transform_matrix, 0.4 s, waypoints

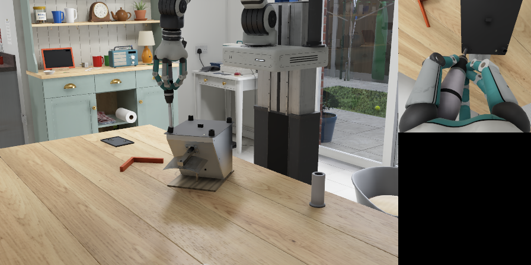R 577 174 346, -1 -12 -99, 31 94 -12, 17, tips 0 -32 149, 15 -3 145, 6 5 140, -5 9 141, -17 3 145. Base. Camera 1339 1481 571, -54 -81 -24, -83 56 -2
matrix: -0.951 0.310 -0.009 0.577 0.309 0.943 -0.125 0.174 -0.030 -0.121 -0.992 0.346; gripper: 0.017; thumb: 0.000 -0.032 0.149; index: 0.015 -0.003 0.145; middle: 0.006 0.005 0.140; ring: -0.005 0.009 0.141; little: -0.017 0.003 0.145
base: 0.000 0.000 0.000

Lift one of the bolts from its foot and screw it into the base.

matrix: -0.951 0.310 -0.015 0.581 0.309 0.944 -0.118 0.171 -0.023 -0.117 -0.993 0.344; gripper: 0.003; thumb: -0.001 0.003 0.131; index: 0.001 -0.002 0.138; middle: -0.003 -0.003 0.132; ring: 0.004 -0.006 0.130; little: 0.008 -0.017 0.133
